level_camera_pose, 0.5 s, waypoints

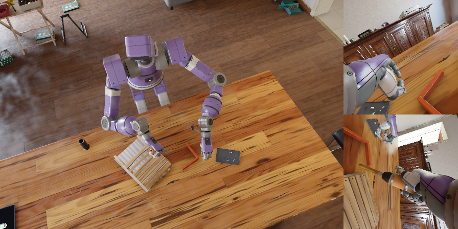R -199 1445 615, -17 75 -64, 93 -10 -36, 0, tips 66 96 79, 21 31 75, 5 28 62, -11 27 54. L 83 1561 669, -12 93 -34, -17 32 93, 1, tips 18 -35 107, 18 -59 108, 7 -43 74, -10 -40 66. Base. Camera 2397, -6 84 53, 100 7 0
R450861404483575436593490464000t500500500i500500500m500500500r500500500 L521890417488593466483532593001t500500500i500500500m500500500r500500500 B500500500

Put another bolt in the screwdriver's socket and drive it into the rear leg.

R439868404491597479575493434000t499500501i500500494m500502497r500502496 L553897421491597476434512575001
